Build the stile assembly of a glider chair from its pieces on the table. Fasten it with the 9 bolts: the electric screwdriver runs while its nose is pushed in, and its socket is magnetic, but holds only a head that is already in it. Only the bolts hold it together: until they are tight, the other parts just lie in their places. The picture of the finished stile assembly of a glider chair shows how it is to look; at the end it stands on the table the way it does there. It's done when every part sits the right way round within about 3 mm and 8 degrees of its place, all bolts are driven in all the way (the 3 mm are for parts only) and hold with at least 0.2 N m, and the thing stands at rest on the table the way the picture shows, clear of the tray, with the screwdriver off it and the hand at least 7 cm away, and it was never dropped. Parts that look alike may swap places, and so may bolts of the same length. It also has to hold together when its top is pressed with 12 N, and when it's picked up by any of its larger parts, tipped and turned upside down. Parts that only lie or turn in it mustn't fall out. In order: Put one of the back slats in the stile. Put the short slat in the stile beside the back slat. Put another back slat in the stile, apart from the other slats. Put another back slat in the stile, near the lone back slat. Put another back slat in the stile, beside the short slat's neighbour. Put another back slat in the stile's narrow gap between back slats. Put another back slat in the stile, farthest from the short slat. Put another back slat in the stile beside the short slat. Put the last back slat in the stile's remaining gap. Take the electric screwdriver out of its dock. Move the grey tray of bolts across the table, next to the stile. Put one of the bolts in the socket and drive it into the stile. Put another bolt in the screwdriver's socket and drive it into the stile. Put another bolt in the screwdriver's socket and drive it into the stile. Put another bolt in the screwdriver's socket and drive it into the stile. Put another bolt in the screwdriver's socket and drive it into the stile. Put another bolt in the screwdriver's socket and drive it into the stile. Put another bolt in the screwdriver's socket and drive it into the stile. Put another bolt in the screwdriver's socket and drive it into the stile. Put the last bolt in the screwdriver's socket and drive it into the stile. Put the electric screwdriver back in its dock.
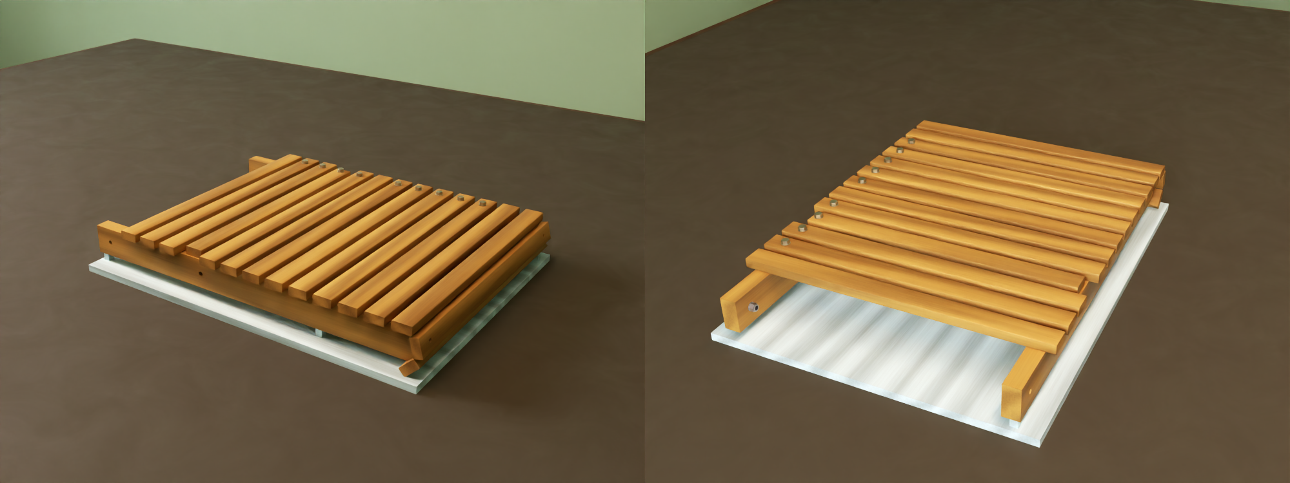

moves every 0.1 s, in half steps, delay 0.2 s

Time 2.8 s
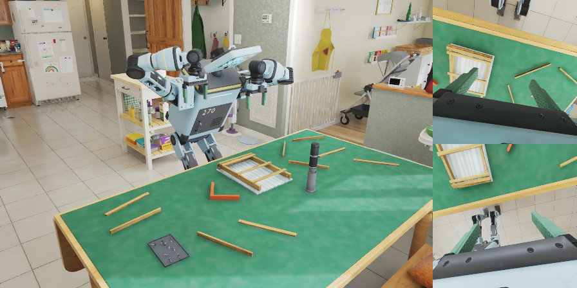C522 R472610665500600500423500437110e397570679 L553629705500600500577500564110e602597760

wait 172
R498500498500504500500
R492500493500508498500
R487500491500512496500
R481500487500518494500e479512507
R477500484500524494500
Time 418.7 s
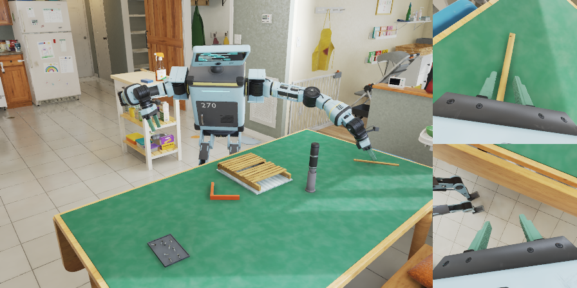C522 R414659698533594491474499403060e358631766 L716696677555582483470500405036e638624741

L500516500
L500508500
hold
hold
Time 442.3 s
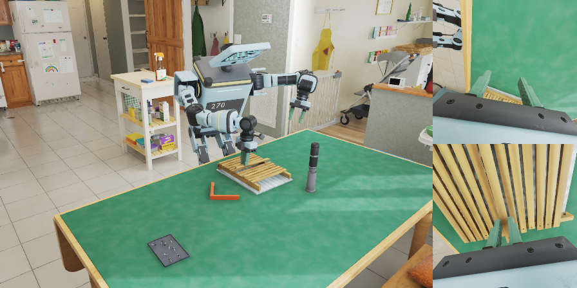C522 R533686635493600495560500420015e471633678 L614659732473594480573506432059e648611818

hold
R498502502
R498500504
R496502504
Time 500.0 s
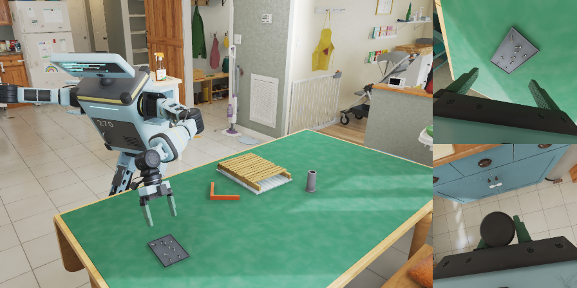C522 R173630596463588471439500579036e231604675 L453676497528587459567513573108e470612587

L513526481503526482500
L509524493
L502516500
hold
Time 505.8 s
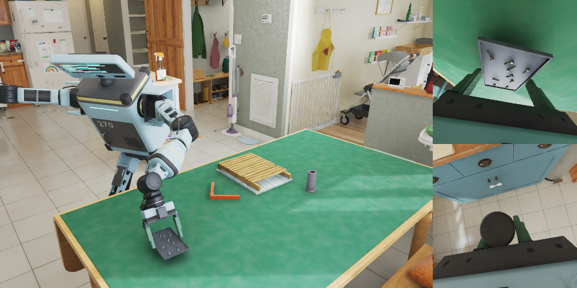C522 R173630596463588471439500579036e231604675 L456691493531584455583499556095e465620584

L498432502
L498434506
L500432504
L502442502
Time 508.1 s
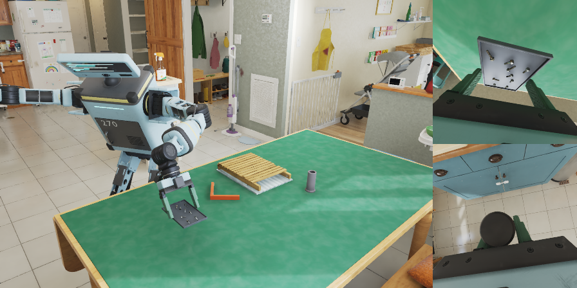C522 R184630585465588469434500575036e236603668 L473667501534584457579500562095e481609596

B492507522
B491507523
B491507524
B491508524
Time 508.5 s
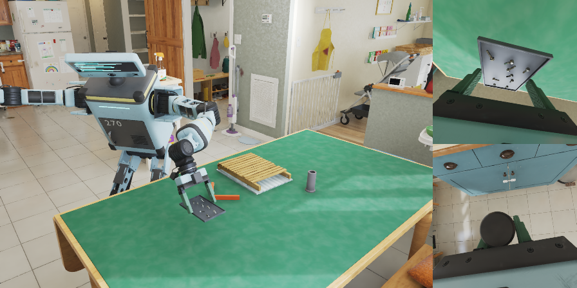C522 R197630574467588466428500570036e244603660 L491667511537584460574500567095e494609608

B491508524
B491507523
B491507523
B492507522
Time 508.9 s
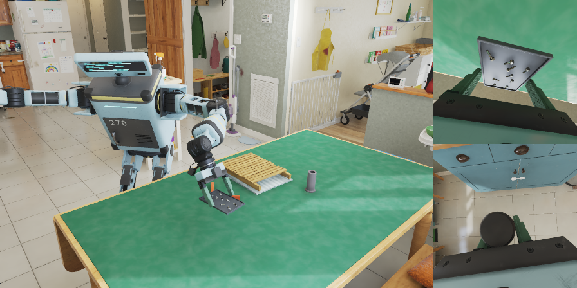C522 R211630564470588464423500564036e251603653 L508667523540584462569500572095e504609620

B492507521
B492506520
B492506519
B493505518
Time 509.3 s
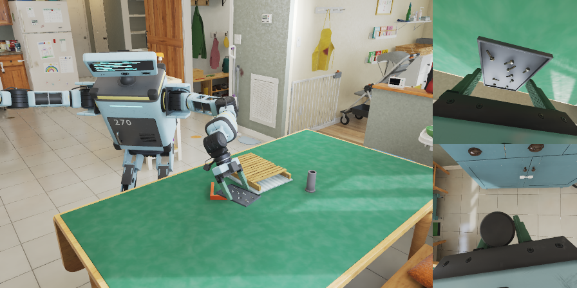C522 R224630556472588462419500559036e258603648 L524667535542584465564500577095e513609631

B494505516
B495504514
B496504511
B497503509
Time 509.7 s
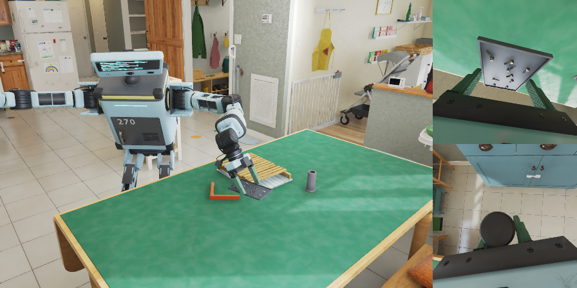C522 R234630551474588461416500555036e264603644 L535667545544584467560500580095e519609639

B498502507
B498501505
hold
B499501502
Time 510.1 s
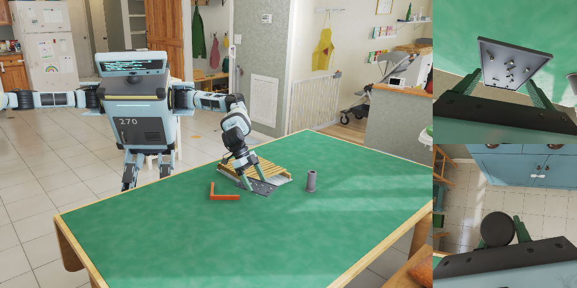C522 R240630548475588460415500553036e266603642 L540667549545584468558500581095e521609643

B499501503
B499502505
B499503507
B498505510
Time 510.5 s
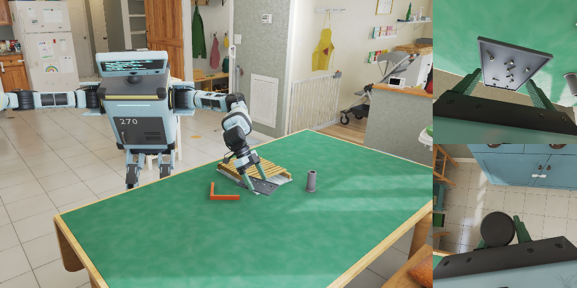C522 R241630547476588460415500552036e267603642 L542667551545584469557500582095e522609645

B497506512
B496506514
B495507516
B495508518
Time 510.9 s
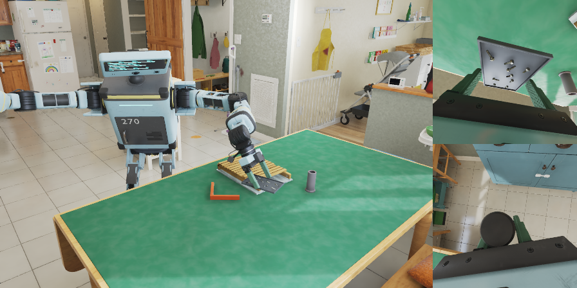C522 R249630543477588459413500549036e272603638 L549667557546584470555500584095e527609650

B495508519
B495509520
B494509521
B494510523
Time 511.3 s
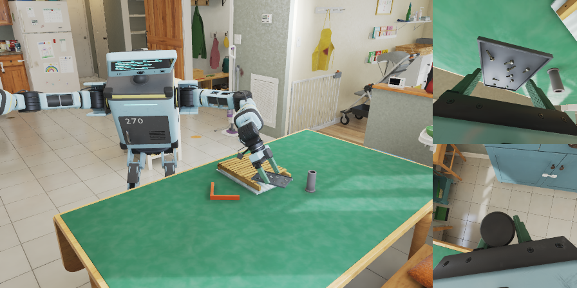C522 R260630539479588458411500545036e278603635 L559667566547584472551500586095e532609658

B494510524
B494510524
B494510523
B494511523
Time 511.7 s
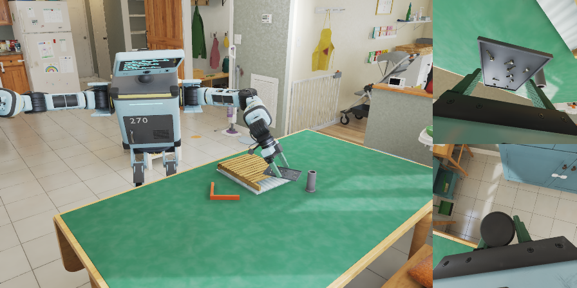C522 R278630532482588457408500538036e290603629 L575667582549584476544500590095e542609673

B494510523
B494510523
B494509522
B494509520
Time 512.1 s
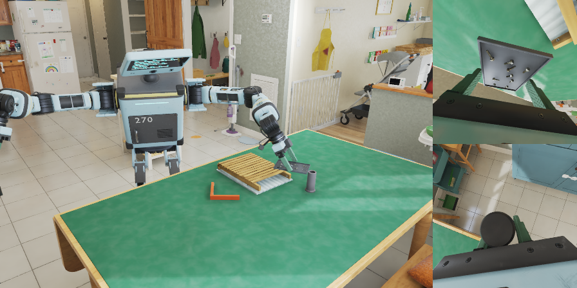C522 R294630527485588456405500532036e298603626 L586667596551584479538500592095e547609683

B495508519
B496508517
B496507516
B496506514
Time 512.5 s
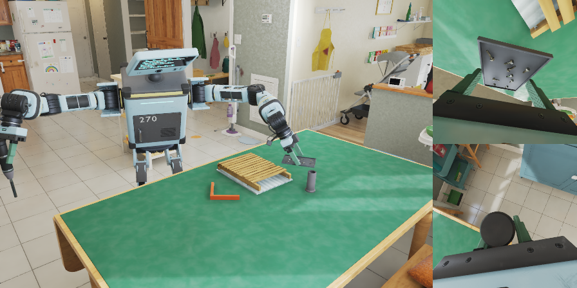C522 R311630524488588455403500526036e310603622 L598667613552584483532500595095e553609698

B497505512
B498504509
B498503507
B498502505
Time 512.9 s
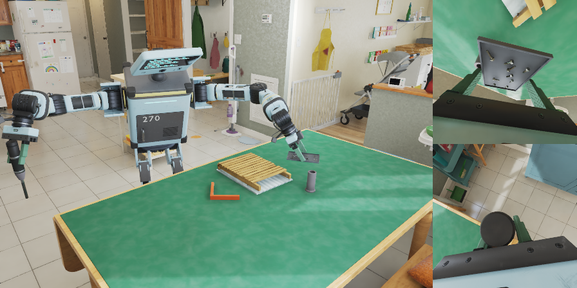C522 R321630522490588454402500522036e316603620 L604667622553584485528500596095e556609705

hold
B500501501
B500501502
B500502505
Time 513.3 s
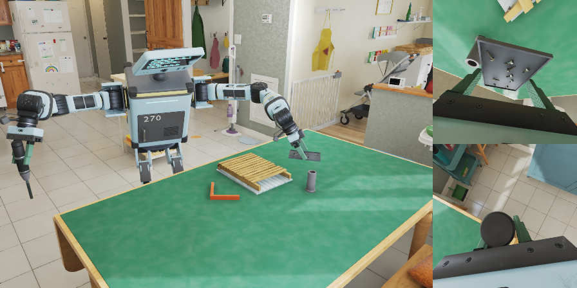C522 R324630522490588454402500521036e317603620 L606667625553584485527500596095e557609707

B499504508
B499505510
B499506512
B499507514
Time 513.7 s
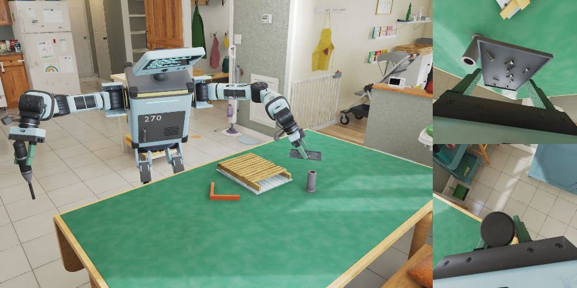C522 R327630521491588454402500519036e319603619 L608667628553584486526500597095e558609709

B499508516
B498509518
B498510520
B498510521
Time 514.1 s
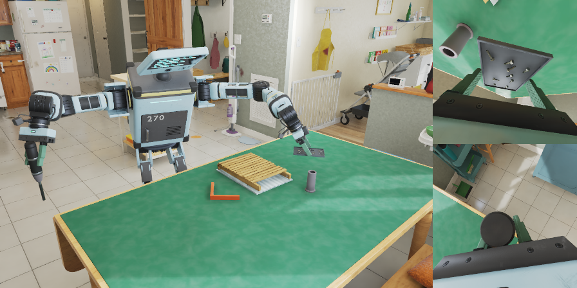C522 R341630519493588454401500515036e329603616 L616667639554584489521500598095e562609719

B498511521
B498511522
B498511523
B497512524
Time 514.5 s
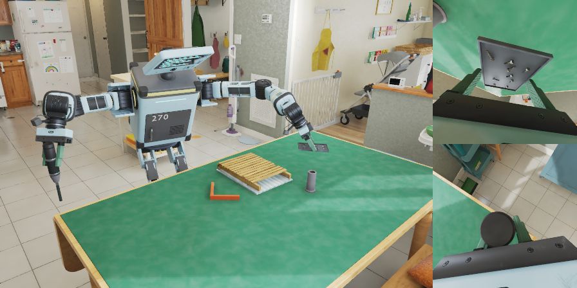C522 R358630517496588453400500508036e340603613 L625667655554584492515500599095e566609731

B497512524
B498511523
B498511523
B498511523
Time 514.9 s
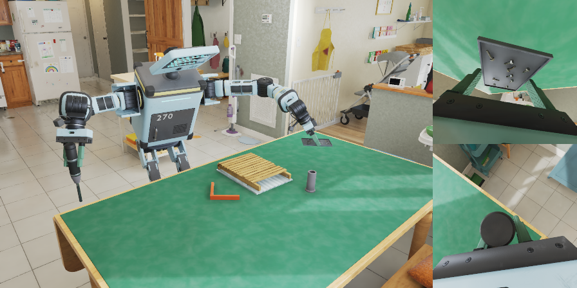C522 R378630517499588453400500501036e353603611 L634667673554584496508500600095e570609745

B498511522
B498510521
B498510519
B498509517
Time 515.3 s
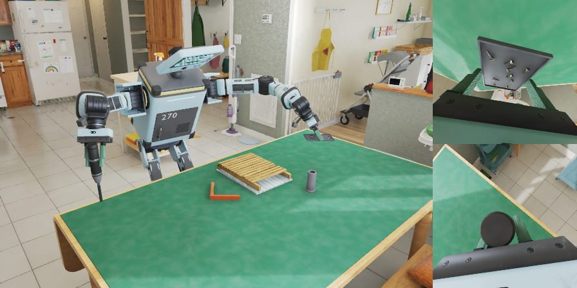C522 R394630517502588453400500495036e363603610 L641667689555584499502500600095e572609755

B498508516
B499507514
B499506512
B499504509
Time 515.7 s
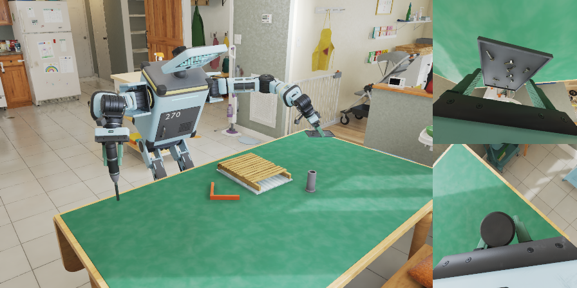C522 R410630519505588453401500489036e374603609 L647667705555584502496500600095e574609768

B499503507
B500502505
hold
hold
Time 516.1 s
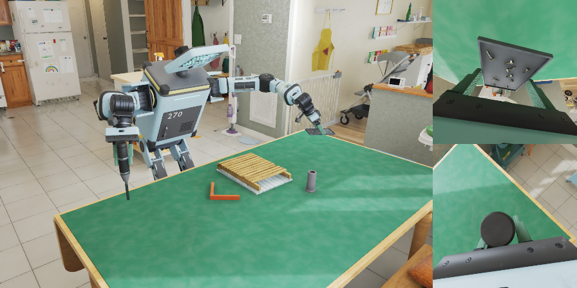C522 R417630519506588454401500487036e378603609 L648667711554584504493500600095e575609771

hold
hold
hold
hold
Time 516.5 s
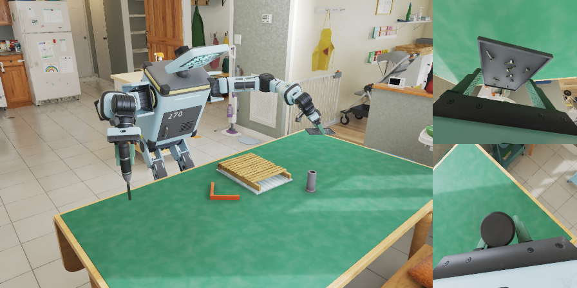C522 R418630519506588454401500487036e378603609 L649667712555584504493500600095e575609772

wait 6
L496494500
L490494501
L480494501
L464492497
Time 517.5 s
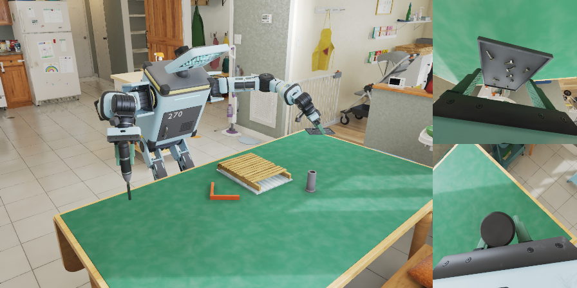C522 R418630519506588454401500487036e378603609 L648667712555584504493500600095e575609772

L448492494
L432494491
L423494488
L421494488
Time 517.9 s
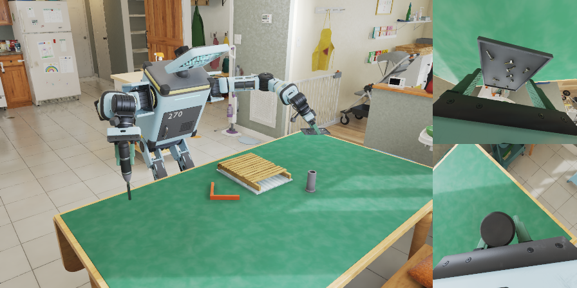C522 R418630519506588454401500487036e378603609 L638667711555584504493500600095e574609777

L421494488
L421494488
L419492488
L420494492e500492502
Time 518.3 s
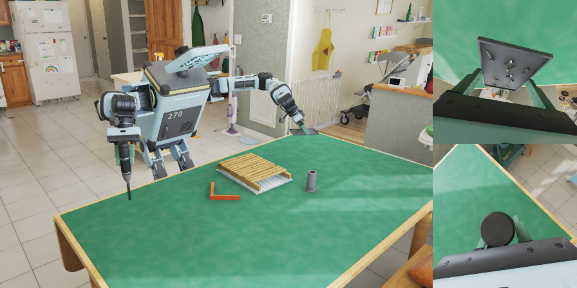C522 R418630519506588454401500487036e378603609 L621667708555584504493500600095e574608780

L420496492
L420496492
L419494490
L421496490
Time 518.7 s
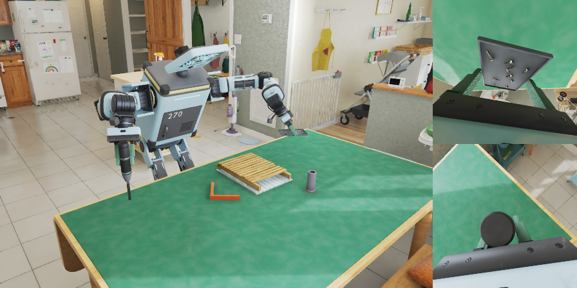C522 R418630519506588454401500487036e378603609 L604667706555584504493500600095e574607780

L422500490
L434506493e502496478
L450512492
L472524496
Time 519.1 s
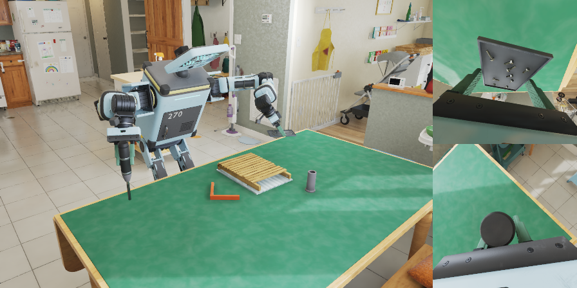C522 R418630519506588454401500487036e378603609 L588668704555584504493500600095e574607776

L486536499
L494540502
L498540502
L498538502
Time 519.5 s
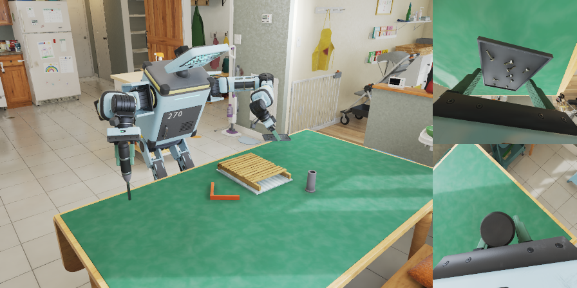C522 R418630519506588454401500487036e378603609 L585676703555584504493500600095e575610773

L498540502
L498540500e501512488
L496540500
L498538500
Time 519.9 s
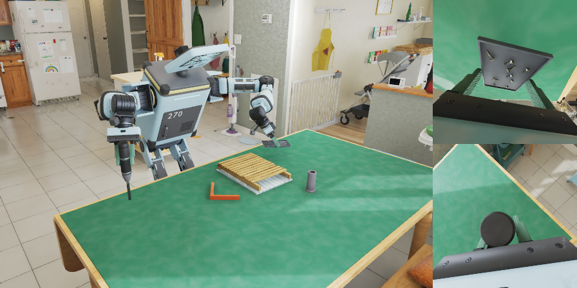C522 R418630519506588454401500487036e378603609 L585686703554584504493500600095e575614771

L498540502
L500536500
L498530500
L498518500
